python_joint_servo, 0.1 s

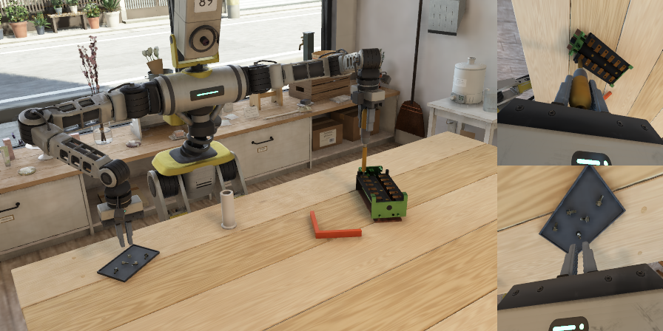R joints 87 84 -108 119 -100 73 37, 322 -373 51, -4 0 -100, -3 -100 0, 11. L joints 102 75 -87 99 -84 105 109, 406 403 250, 0 0 -100, 99 -10 0, 30. Torso joints 369. Base. Camera 1512 -602 760, -81 43 -40, 48 87 -5
right.servo_j([1.517, 1.473, -1.888, 2.069, -1.737, 1.278, 0.648])
right.gripper.move(0.011)
left.servo_j([1.787, 1.300, -1.513, 1.724, -1.468, 1.827, 1.907])
left.gripper.move(0.030)
torso.move(0.369)
base.move(0.000, 0.000, 0.000)

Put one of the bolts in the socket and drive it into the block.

right.servo_j([1.514, 1.472, -1.889, 2.069, -1.740, 1.273, 0.646])
left.servo_j([1.788, 1.300, -1.512, 1.724, -1.467, 1.829, 1.908])
left.gripper.move(0.020)
